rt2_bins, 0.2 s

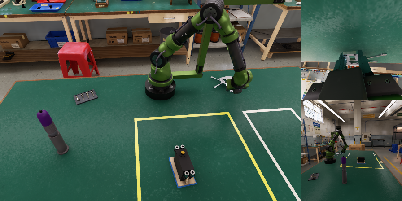R 64 385 39, -57 28 -77, -18 -96 -21, 32. Camera 801 -128 683, -73 7 -68, 9 100 0

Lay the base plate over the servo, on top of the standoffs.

0 132 125 152 128 127 120 194
